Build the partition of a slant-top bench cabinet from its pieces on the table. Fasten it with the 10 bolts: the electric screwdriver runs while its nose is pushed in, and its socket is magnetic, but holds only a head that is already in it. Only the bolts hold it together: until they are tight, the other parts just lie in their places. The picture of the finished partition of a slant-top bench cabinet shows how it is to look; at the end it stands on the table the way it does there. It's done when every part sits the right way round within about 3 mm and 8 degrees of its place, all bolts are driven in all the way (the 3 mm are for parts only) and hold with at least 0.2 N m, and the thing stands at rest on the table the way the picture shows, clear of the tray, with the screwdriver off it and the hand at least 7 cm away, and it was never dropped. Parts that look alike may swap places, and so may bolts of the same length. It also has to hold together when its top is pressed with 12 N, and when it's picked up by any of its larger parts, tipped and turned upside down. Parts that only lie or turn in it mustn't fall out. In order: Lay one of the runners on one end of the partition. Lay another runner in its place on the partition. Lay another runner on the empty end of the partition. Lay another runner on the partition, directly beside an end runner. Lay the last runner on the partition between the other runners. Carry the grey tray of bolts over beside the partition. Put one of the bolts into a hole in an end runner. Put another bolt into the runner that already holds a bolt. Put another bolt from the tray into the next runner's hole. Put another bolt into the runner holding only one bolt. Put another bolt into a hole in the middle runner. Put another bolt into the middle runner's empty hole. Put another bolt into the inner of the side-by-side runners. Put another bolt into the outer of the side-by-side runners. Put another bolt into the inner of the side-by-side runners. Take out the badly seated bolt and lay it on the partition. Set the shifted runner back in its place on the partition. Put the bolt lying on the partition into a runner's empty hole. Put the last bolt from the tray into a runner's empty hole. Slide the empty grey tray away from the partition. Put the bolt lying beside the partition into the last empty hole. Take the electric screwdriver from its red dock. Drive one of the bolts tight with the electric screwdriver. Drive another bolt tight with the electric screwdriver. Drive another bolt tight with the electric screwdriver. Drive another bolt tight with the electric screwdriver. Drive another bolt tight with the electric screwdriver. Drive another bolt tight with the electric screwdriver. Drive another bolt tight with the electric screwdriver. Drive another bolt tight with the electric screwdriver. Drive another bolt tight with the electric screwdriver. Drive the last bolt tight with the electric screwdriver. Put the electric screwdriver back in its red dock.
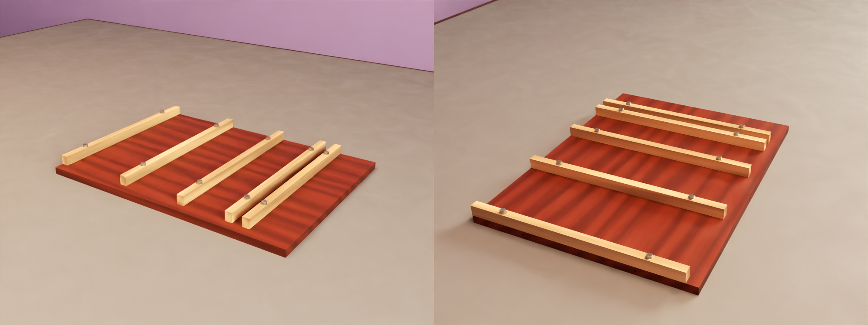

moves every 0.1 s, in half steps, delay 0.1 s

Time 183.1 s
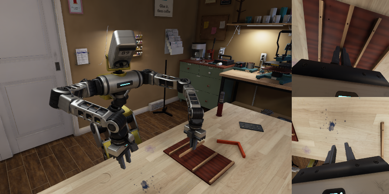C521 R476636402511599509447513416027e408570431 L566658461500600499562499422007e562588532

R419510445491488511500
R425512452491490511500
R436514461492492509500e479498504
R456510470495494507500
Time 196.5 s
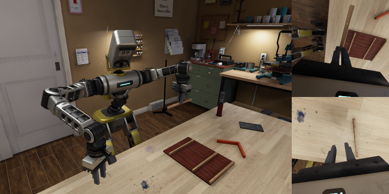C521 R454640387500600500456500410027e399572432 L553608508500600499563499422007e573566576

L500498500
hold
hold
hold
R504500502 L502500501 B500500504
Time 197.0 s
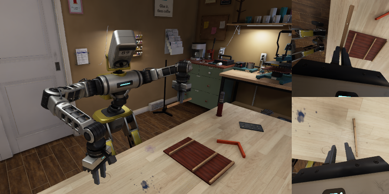C521 R454640387500600500456500410027e399572432 L553607508500600500563500422007e573565576

R513500501500498500500 L503500508500498500500 B500500511
R525500502500494500500 L506500516500496500500 B500500519
R534500502500494500500 L508500521500494500500 B500500527
R536500504500494500500 L509500524500492500500 B500500534
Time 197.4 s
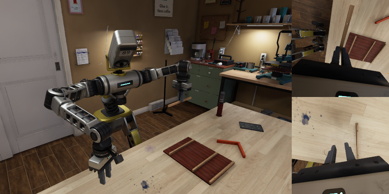C521 R465640388500600500462500407027e409572429 L555607515500600500567500426007e571566586

R538500505500494500500 L507500526500494500500 B500500542
R537500506500492500500 L506500526500494500500 B500500548
R535500507500492500500 L504500525500494500500 B500500554
R532500509500494500500 L502500523500494500500 B500500560
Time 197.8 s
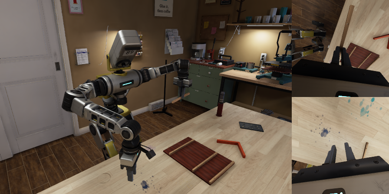C521 R490640393500600501477501403027e427572426 L559607532500600500578500437007e566567602

R529500511498496499500 L502500521500494500500 B500500566
R527500511498496499500 L501500521500494500500 B500500570
R522500511500496500500 L500500518500496500500 B500500574
R519500512500496500500 L497500514500496500500 B500500577
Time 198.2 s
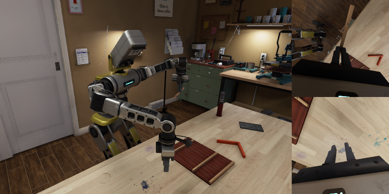C521 R526640407500600500500500400027e457572426 L560607559500600500591500458007e551569628

R515500510500496500500 L498500513 B500500579
R512498508500496500500 L498500510501498502500 B500500581
R509498506 L498500507501498502500 B500500582
R506500506 L497500507500498500500 B500500583
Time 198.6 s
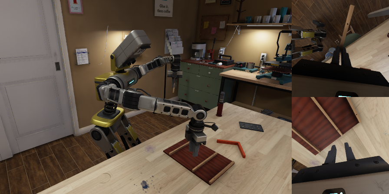C521 R561640432500600501527501404027e489573433 L553607587500600500599500483007e527570652

B500500582
B500500581
R499500496 L503500497 B500500578
R496500493 L504500494500502500500 B500500575
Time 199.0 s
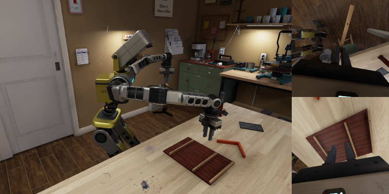C521 R589640469500600501553501415027e523573452 L538607616500600500599500512007e491570671

R493500487499502498500 L504500493 B500500572
R493500485 L506498491500502500500 B500500568
R493500483500504500500 L509500491500504500500 B500500563
R492500479500504500500 L511500489500504500500e513488493 B500500557
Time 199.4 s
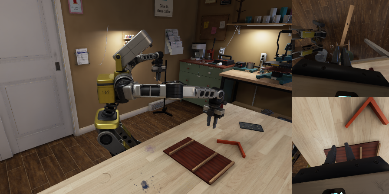C521 R601640494500600500568500426027e537573463 L525607630500600499595500530007e472570676

R491500474500504500500 L513500487500504500500 B500500551
R492500470500506500500 L516498486500506500500 B500500545
R493500470500506500500 L518500487500506500500 B500500538
R494500468500506500500 L519500487500506500500 B500500530
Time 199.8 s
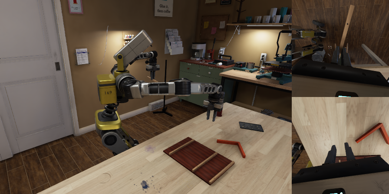C521 R607640515500600500577500436027e549572475 L513607640500600499591500542007e452567677

R493500465500506500500 L519500486500506500500 B500500523
R492500463500506500500 L522500484500506500500 B500500515
R491500462500506500500 L522500485500508500500 B500500507
R491500462500508500500 L522500485500508500500
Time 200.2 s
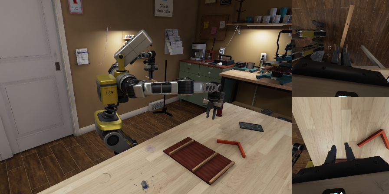C521 R607640518500600500578500437027e551572475 L512607641500600499590500544007e450566676

R492500469 L518500486
R497500479500504500500 L511500492500502500500
R497500490 L505500497500502500500
R499500496 L502500498
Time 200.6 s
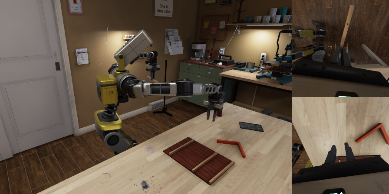C521 R606640512500600500575500434027e548572469 L515607638500600499592500540007e455565675

hold
hold
hold
hold
L500500500
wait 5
E486496
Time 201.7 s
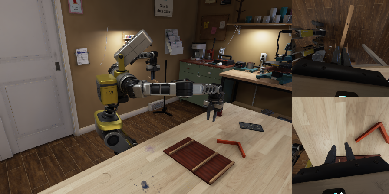C521 R606640511500600500575500434027e548572469 L516607638500600499592500540007e455565675

E458487
E425477
E401470
E395468
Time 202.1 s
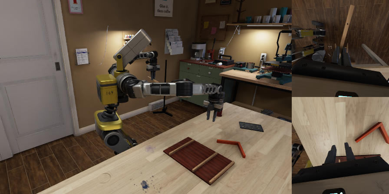C521 R606640511500600500575500434027e548572469 L516607638500600499592500540007e455565675

E411473
E443483
hold
hold
